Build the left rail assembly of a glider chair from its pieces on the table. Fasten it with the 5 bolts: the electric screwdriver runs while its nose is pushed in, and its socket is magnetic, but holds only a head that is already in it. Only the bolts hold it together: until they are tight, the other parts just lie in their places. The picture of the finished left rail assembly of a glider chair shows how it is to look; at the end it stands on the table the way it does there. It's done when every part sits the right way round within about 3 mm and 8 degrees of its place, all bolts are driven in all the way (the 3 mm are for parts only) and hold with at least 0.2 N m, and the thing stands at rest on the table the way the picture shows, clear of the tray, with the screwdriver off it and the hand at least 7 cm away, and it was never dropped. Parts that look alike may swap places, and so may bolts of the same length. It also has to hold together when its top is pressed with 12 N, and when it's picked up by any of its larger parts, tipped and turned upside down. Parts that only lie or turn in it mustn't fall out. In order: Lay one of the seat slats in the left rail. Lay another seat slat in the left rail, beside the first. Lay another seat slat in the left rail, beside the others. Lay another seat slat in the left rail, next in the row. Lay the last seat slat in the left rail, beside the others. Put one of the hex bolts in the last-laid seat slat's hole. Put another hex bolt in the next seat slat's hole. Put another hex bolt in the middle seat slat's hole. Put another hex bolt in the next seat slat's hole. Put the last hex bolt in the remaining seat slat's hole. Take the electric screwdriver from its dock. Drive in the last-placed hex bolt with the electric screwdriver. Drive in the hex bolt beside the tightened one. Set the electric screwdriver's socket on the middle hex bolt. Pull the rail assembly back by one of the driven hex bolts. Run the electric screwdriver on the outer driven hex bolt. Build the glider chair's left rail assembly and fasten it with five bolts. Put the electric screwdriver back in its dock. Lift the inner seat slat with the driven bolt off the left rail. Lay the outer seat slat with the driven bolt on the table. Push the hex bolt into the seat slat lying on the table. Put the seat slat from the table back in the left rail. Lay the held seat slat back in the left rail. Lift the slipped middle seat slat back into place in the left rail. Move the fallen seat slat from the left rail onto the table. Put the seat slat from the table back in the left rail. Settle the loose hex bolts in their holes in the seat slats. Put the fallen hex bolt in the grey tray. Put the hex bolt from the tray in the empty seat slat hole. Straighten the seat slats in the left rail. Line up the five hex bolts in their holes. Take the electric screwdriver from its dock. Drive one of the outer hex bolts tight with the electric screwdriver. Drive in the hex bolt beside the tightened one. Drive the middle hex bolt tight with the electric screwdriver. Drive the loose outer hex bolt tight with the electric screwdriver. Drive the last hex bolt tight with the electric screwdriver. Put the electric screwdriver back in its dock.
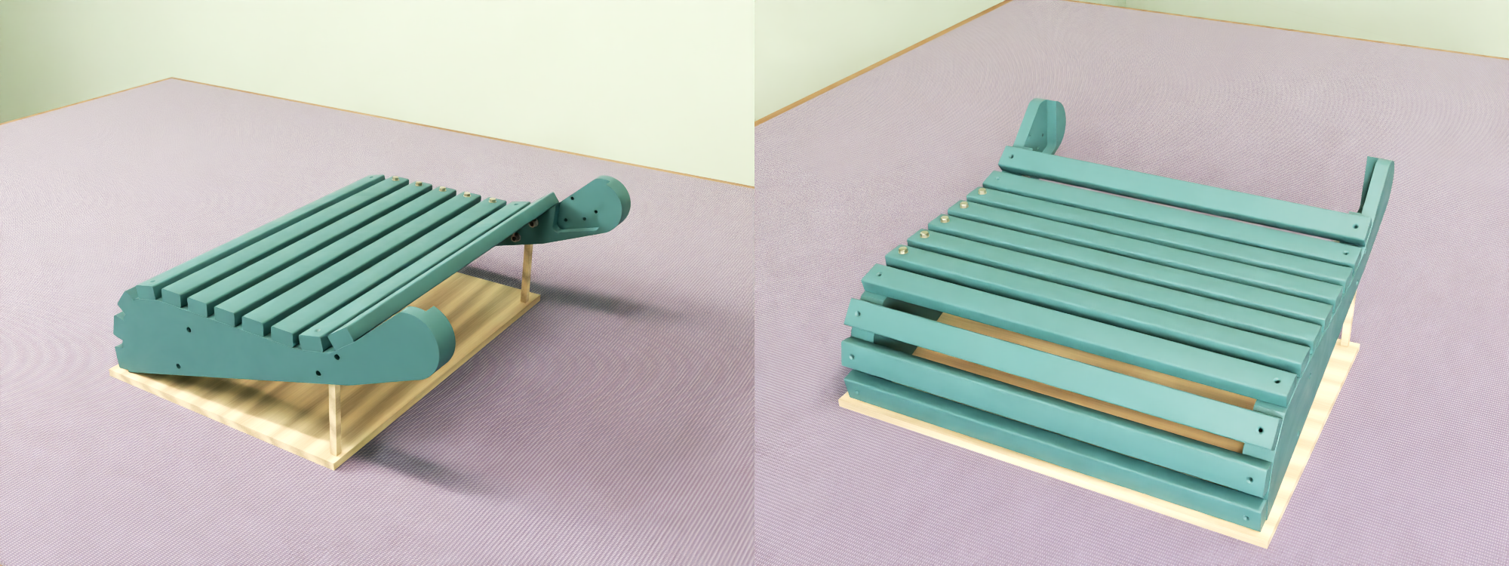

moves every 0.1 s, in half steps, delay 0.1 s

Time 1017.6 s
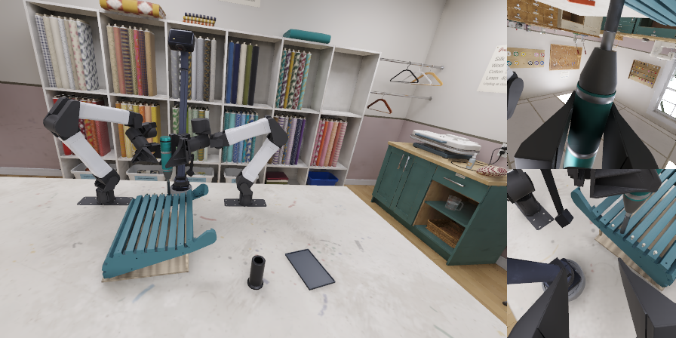C522 R410589480569562463457493410062 L420579448435510424576496435037

hold
hold
hold
L492418493
hold
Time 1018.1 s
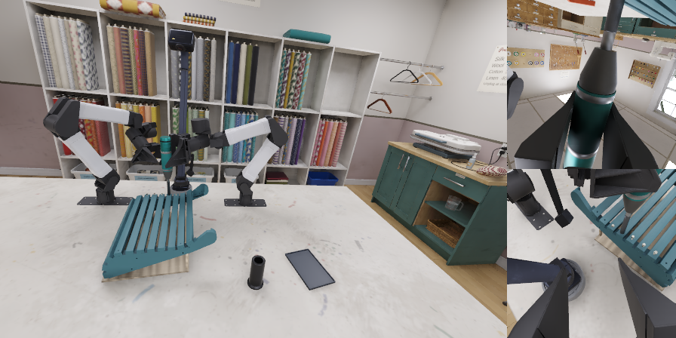C522 R410589480569562463457493410062 L420579448435510424576496435037

hold
hold
hold
L492412493
L493402494496498536500
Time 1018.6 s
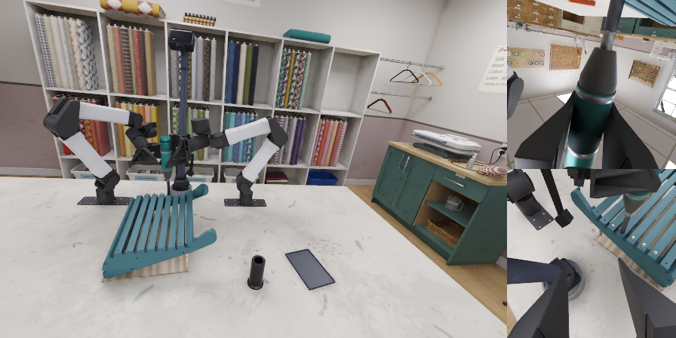C522 R410589480569562463457493410062 L420579448435510424576496435037

L493388494495498538500
L495372494493498544500
L497358495492498548500
L499348496494498550500
L499342496
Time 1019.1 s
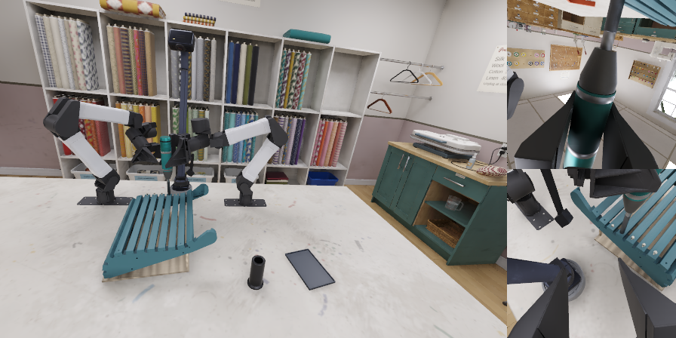C522 R410589480569562463457493410062 L420579448435510424576496435037

L499342496492498548500
L500350494493498544500
L502378492492498533500
L497414491492502527500
L484446489493506525500
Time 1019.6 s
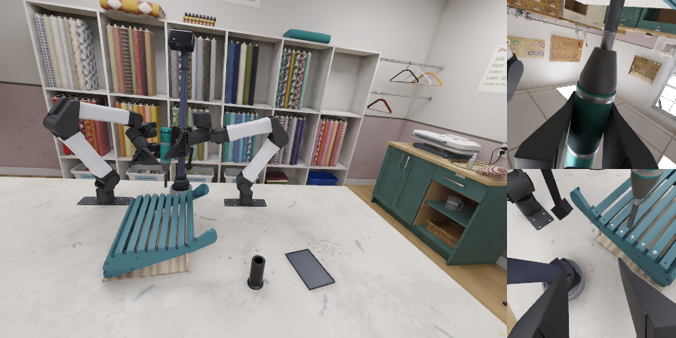C522 R410589480569562463457493410062 L419570448435505424576501435037

L477458487492510529500
L472458490490512533500
L471458493490512533500
hold
L481436501
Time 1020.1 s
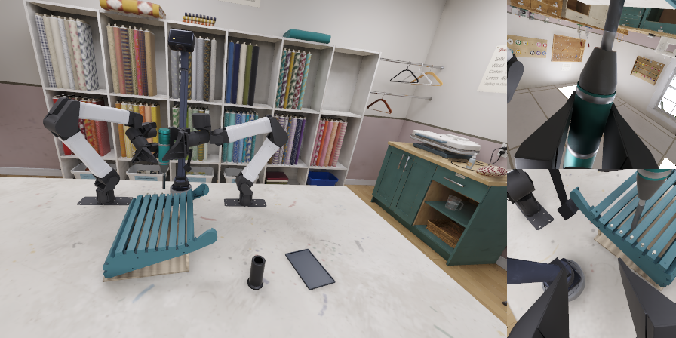C522 R410589480569562463457493410062 L418573446433505426574500433037

hold
hold
hold
hold
hold
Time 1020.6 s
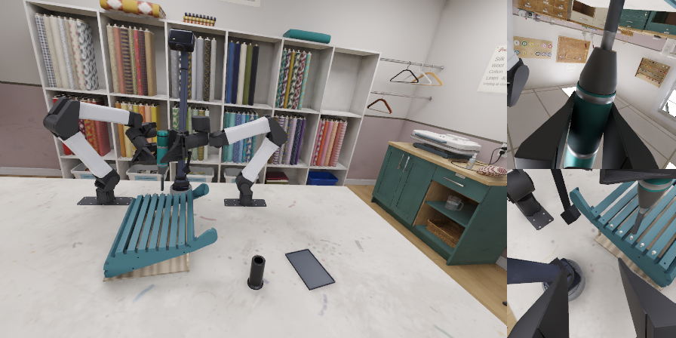C522 R410589480569562463457493410062 L416574446431504428572500431037

L495428496491500531500
hold
hold
hold
L495430496
